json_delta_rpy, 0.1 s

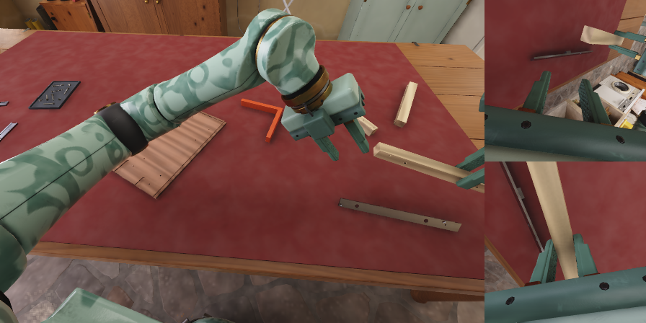R 553 -320 853, 0 13 -99, 100 -4 -1, 24. L 502 -85 908, -1 -70 -72, 0 -72 70, 40. Base. Head 17 53. Camera 220 21 1188, 57 18 -80, 29 -96 0

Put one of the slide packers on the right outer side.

{"right": {"position": {"x": -7.4, "y": 13.5, "z": 1.5}, "rotation": {"roll": 2.6, "pitch": 1.0, "yaw": -5.6}, "grip": 0.00}, "left": {"position": {"x": -0.3, "y": -2.0, "z": -1.9}}}
